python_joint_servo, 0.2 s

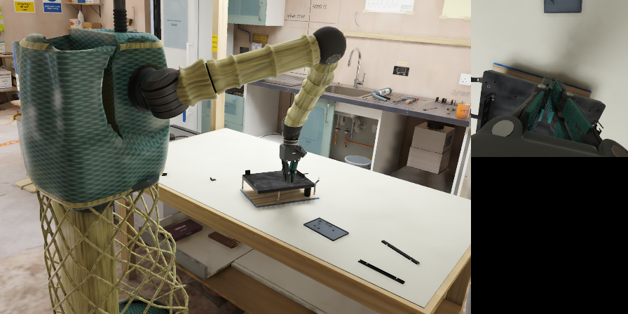R joints 116 37 29 111 97 47 -8, 662 -275 121, -2 -7 -100, -92 39 0, 6. Torso joints 753. Base. Camera -679 -1275 800, 67 66 -34, 71 -70 4
arm.servo_j([2.029, 0.654, 0.512, 1.934, 1.700, 0.819, -0.139])
arm.gripper.move(0.006)
torso.move(0.753)
base.move(0.000, 0.000, 0.000)

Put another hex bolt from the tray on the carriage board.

arm.servo_j([2.014, 0.648, 0.527, 1.929, 1.701, 0.798, -0.128])
